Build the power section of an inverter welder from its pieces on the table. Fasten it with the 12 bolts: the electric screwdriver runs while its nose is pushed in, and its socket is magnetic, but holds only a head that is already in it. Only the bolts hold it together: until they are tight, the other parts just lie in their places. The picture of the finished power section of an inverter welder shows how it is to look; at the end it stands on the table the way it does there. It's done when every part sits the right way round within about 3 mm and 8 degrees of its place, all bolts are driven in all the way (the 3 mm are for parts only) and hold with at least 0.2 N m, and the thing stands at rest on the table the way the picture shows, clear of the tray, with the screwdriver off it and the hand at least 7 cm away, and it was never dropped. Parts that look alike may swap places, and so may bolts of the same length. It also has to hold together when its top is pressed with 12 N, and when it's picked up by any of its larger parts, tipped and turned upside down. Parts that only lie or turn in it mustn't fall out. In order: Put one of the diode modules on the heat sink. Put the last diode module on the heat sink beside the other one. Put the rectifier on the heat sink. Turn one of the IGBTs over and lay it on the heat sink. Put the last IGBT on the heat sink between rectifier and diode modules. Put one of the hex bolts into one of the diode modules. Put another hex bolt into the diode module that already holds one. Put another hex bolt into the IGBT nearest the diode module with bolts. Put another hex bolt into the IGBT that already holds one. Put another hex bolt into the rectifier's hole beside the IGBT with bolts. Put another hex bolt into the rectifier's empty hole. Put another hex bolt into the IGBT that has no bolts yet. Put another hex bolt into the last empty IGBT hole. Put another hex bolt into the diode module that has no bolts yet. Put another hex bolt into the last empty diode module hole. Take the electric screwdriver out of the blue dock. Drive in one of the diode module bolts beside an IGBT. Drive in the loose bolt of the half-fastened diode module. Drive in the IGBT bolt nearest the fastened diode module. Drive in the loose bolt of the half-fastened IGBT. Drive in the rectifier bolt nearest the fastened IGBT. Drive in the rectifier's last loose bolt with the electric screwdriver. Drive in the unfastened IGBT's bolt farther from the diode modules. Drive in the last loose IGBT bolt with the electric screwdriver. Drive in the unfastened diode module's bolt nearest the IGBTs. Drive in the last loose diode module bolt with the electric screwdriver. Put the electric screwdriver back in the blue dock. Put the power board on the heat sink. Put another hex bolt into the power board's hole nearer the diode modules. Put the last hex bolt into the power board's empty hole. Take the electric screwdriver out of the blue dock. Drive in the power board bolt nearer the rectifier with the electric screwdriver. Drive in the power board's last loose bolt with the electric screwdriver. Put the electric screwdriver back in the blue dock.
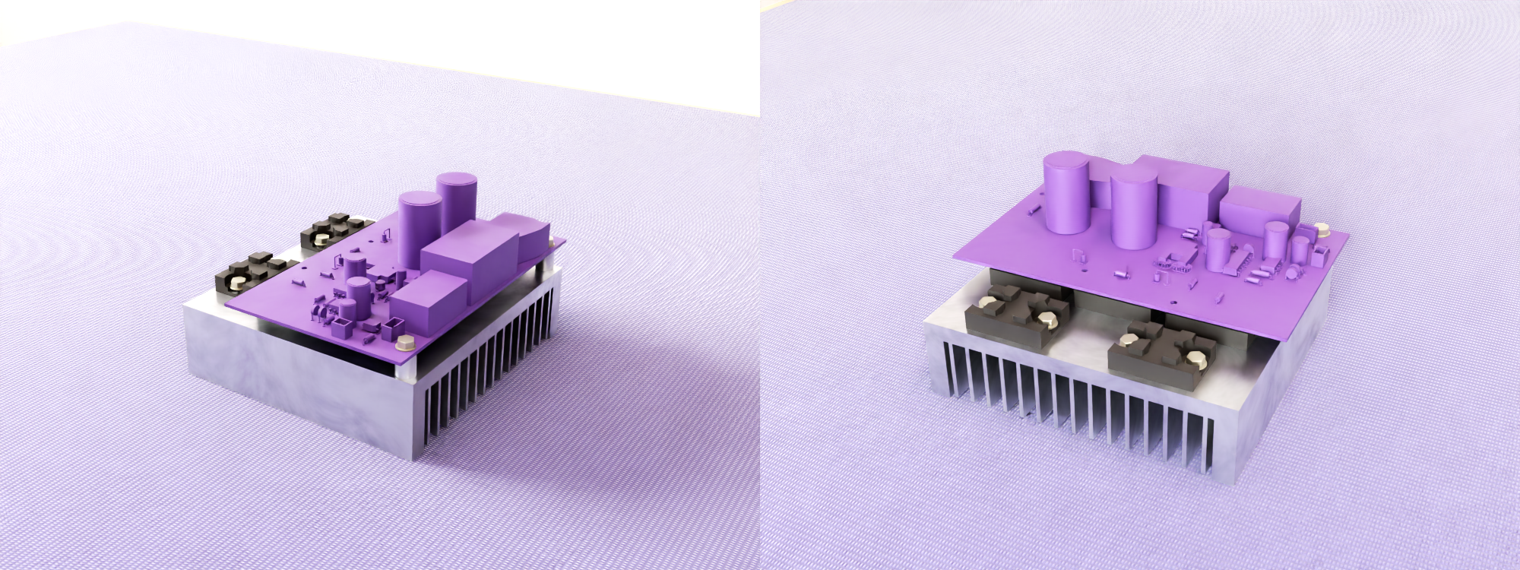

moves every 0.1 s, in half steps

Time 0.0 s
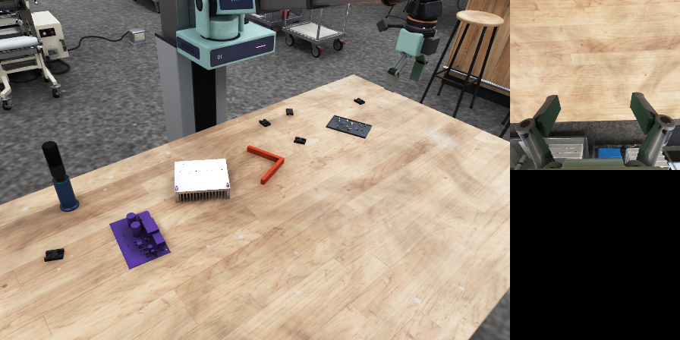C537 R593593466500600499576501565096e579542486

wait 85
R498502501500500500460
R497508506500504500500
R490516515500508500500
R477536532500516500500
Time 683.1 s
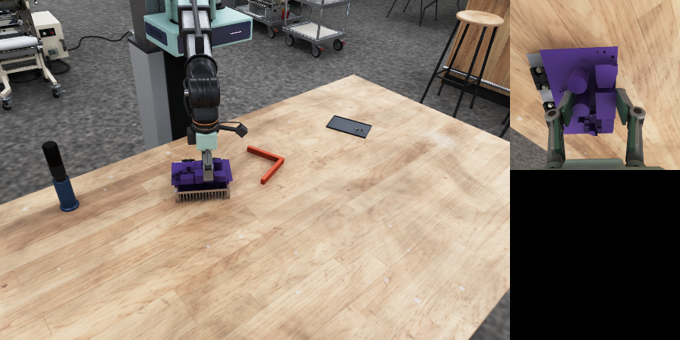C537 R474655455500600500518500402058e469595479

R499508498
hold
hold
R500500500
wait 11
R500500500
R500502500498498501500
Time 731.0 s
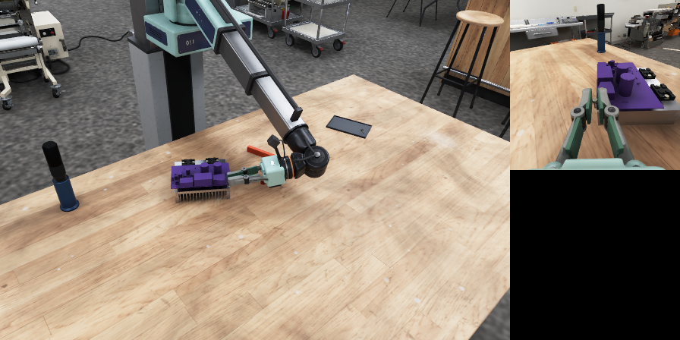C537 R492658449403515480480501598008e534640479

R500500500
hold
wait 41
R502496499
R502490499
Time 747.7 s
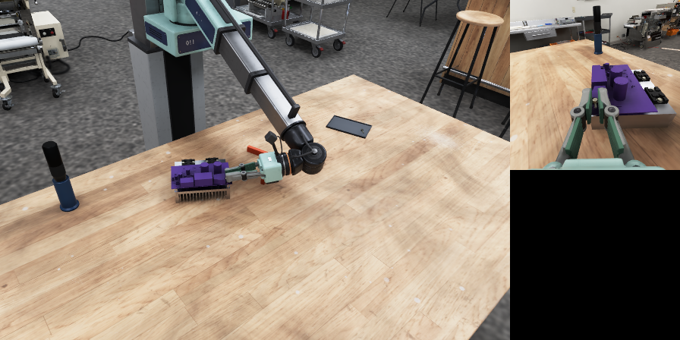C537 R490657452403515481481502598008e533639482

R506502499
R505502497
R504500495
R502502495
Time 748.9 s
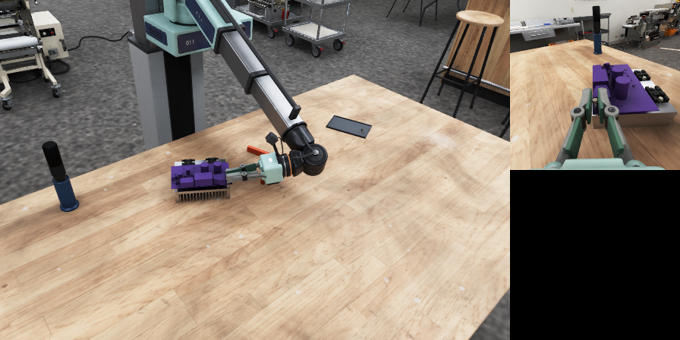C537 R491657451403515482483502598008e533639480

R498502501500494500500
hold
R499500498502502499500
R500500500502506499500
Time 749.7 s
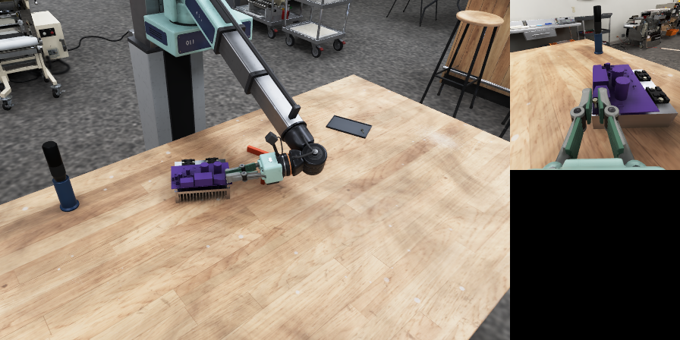C537 R491657451403515481481502598008e533639481

R501502502500500500500
R500500500500506500500
hold
R499500498
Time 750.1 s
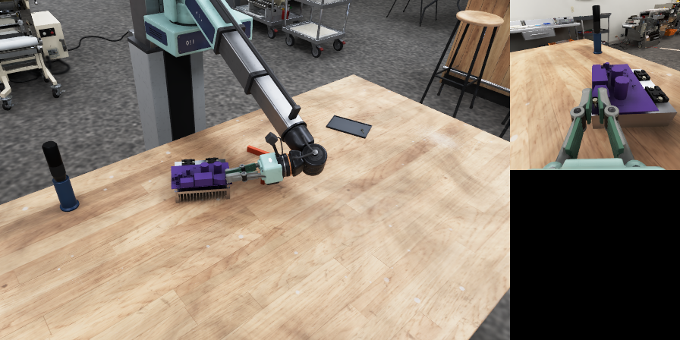C537 R491657451403515483483501598008e533640481

R499502498
R500504500
R500504500
R500504500
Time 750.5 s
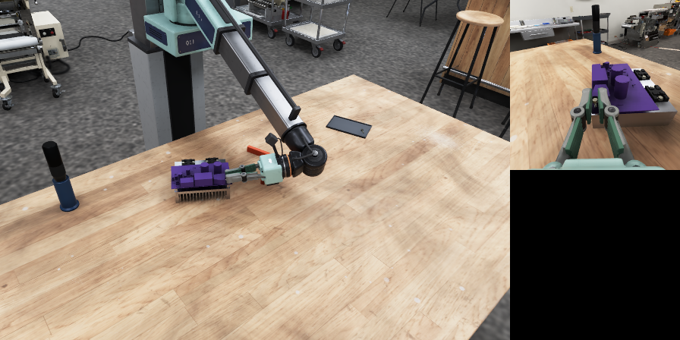C537 R490657451403515483483501599008e533640480

R500504500
R500504500
R500504500
R500504500
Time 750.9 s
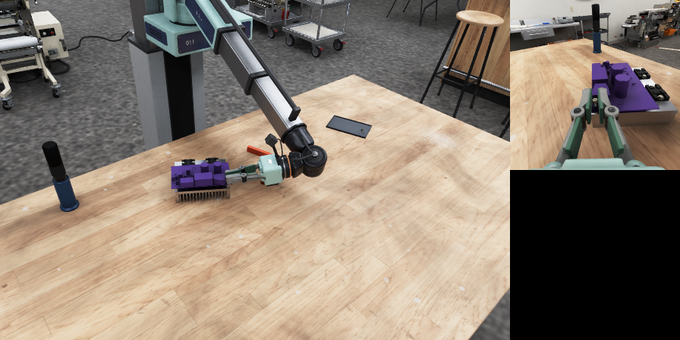C537 R490658451403515483483501599008e533640480

R500504500
R500504500
R500504500
R500504500
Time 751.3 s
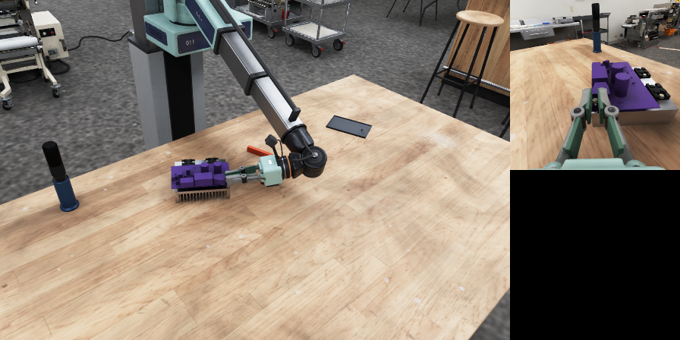C537 R490659451403515483483501599008e533641480

R500504500
R500504500
hold
R499506498
hold
R499504498
R500502500
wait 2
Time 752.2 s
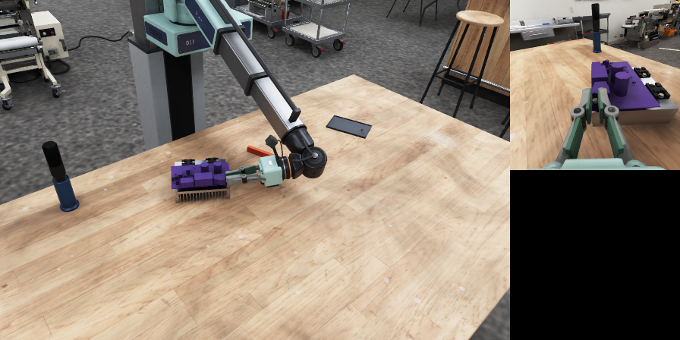C537 R491659451403515483483501599008e533642480

hold
R500502500500500500500
hold
hold
hold
hold
R500500500
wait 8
R500500500500500500514
R500500500500500500505
hold
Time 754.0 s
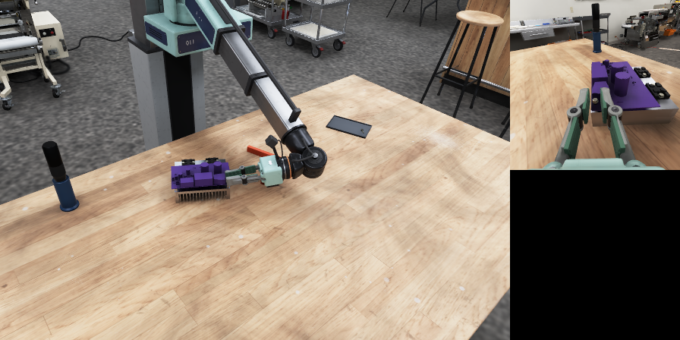C537 R491659451403515483483501599021e533641480

hold
hold
hold
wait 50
R501492502
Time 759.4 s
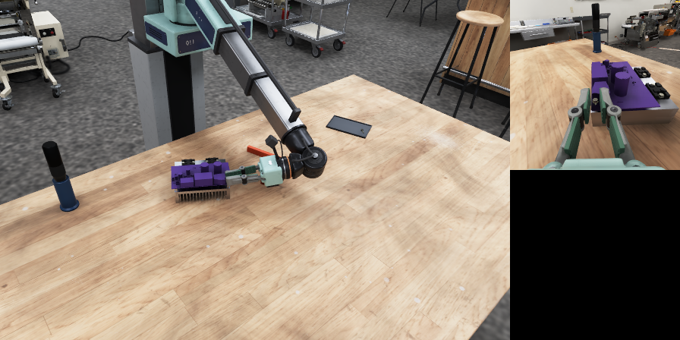C537 R491659451403515483483501599013e533641480

R504484502499500498500
R519476517501502490500
R540474535503506477500
R565482558506510462500
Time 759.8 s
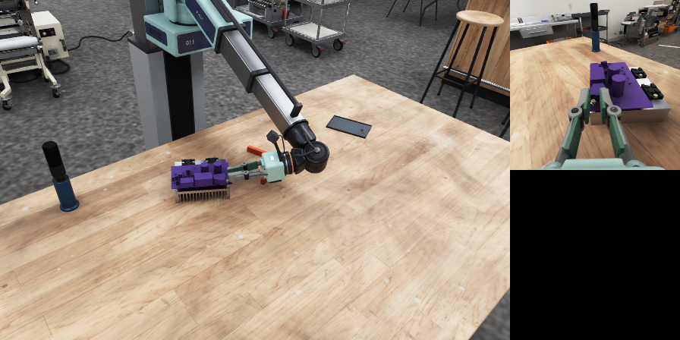C537 R493656453403519484484502599013e535637482

R586494575506514450500
R600502588506516441500
R611508596506516437500
R614510601505518435500
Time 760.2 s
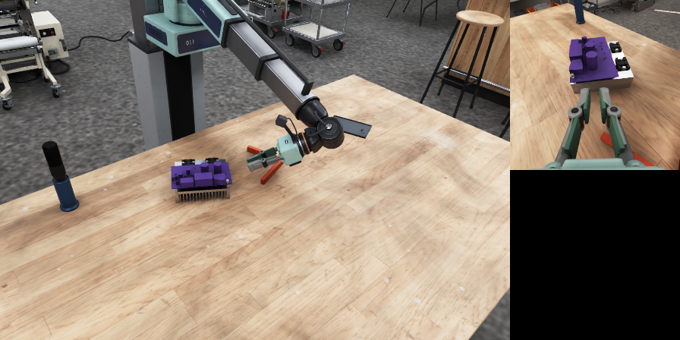C537 R507656466412547492492502600013e543622489

R615512605502518435500
R615514605500522436500
R617514606500524438500
R619516605497528442500
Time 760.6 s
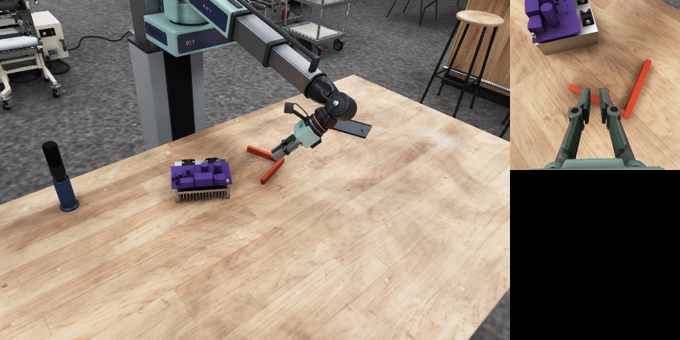C537 R522657480430571499501502600013e547611500

R624516605496532445500
R623514603495536450500
R619512601492540454500
R618508599491546459500
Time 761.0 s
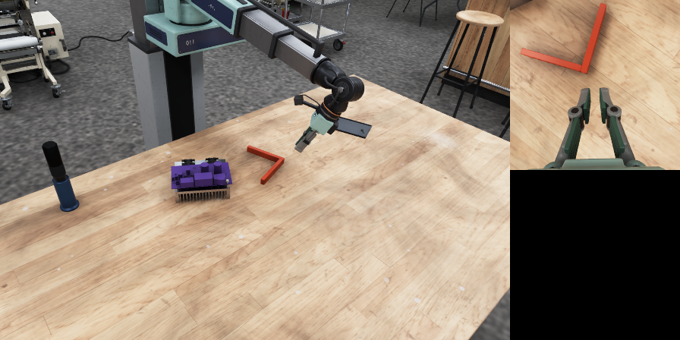C537 R541660496453588507518502598013e551605512

R621504600488550463500
R621504600488554467500
R618506599489558472500
R614508601489562476500
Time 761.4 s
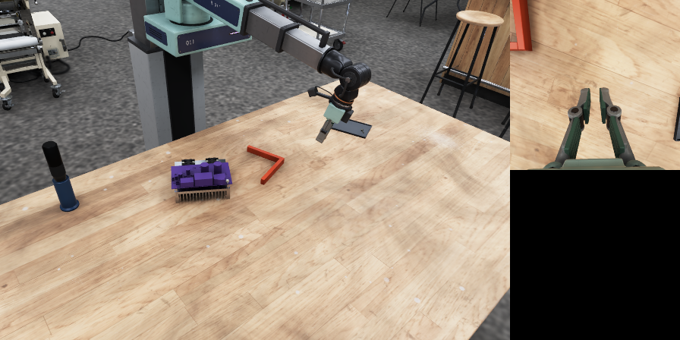C537 R562661514476597510547502588013e557602524

R610508601489566481500
R611510603488570484500
R613512602488572486500
R613512599487572489500
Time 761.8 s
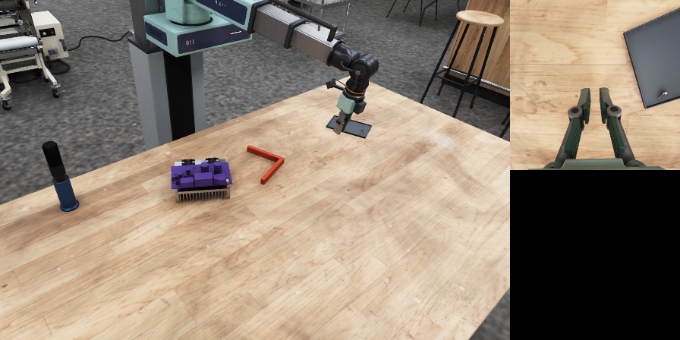C537 R579662530490599510576502565013e566602538

R614514596487572489500
R605516588488566491500
R592518577489558493500
R566522557491542496500
